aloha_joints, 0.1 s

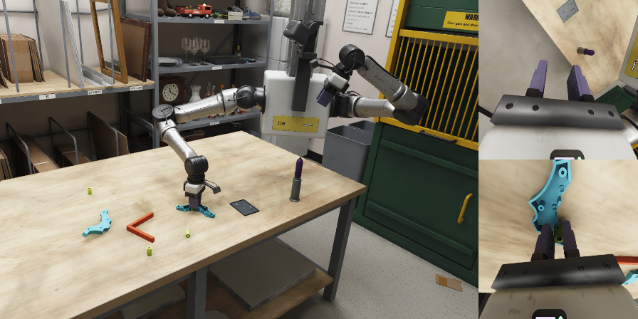R joints 24 76 -51 116 -115 73 -35, 367 -424 35, 1 -1 -100, 96 -29 1, 17. L joints 102 25 -60 101 116 -97 -12, 422 24 520, -8 -41 -91, -99 16 1, 36. Torso joints 313. Base. Camera 1751 -303 834, -92 3 -39, 1 100 7
[1.781, 0.428, -1.050, 1.756, 2.025, -1.690, -0.212, 0.38, 0.418, 1.320, -0.882, 2.022, -2.004, 1.277, -0.603, 0.18, 0.313, 0.000, 0.000, 0.000]

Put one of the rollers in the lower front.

[1.781, 0.429, -1.050, 1.756, 2.025, -1.689, -0.210, 0.38, 0.418, 1.321, -0.882, 2.022, -2.004, 1.277, -0.603, 0.34, 0.313, 0.000, 0.000, 0.000]
